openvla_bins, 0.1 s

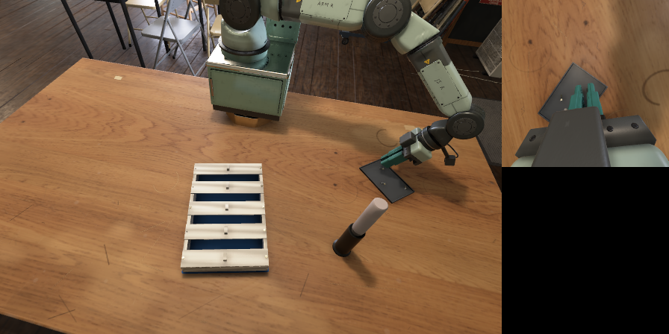R 434 -19 802, -46 43 78, 32 -74 59, 11. Camera 651, 4 -61 -79

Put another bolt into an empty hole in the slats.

127 130 131 129 126 128 30
